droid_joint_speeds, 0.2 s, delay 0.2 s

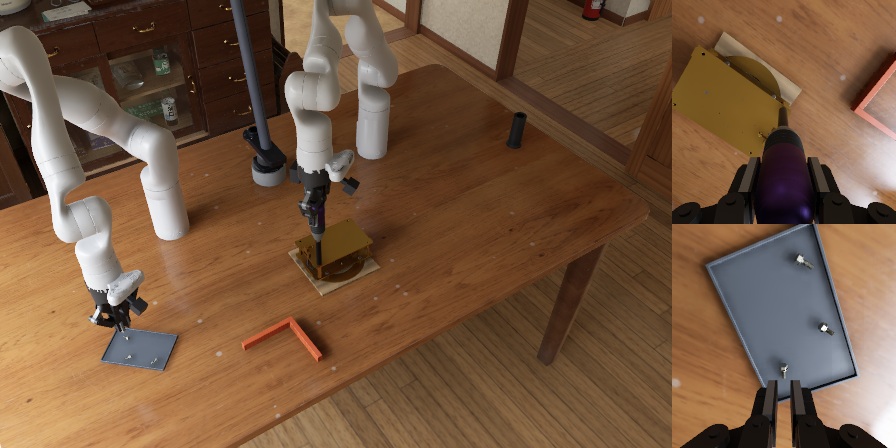R joints -66 37 -41 118 39 39 27, 357 -553 74, 0 0 -100, 47 -88 0, 9. L joints 55 39 15 62 -9 80 -78, 443 -95 245, 0 0 -100, 59 -81 0, 34. Camera 1343 -610 1194, -61 39 -69, 53 85 0

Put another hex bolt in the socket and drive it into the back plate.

[0.00, 0.00, 0.00, 0.00, 0.00, 0.00, 0.00, 0.89, 0.00, 0.00, 0.00, 0.01, 0.00, -0.01, 0.00, 1.00]
